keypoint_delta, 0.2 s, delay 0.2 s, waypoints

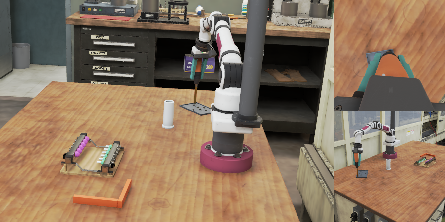R 156 523 2079, -10 96 24, 93 1 36, 32. Camera 652, 1 31 95, 100 -5 0

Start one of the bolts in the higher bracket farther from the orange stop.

R506502508523500505461500487
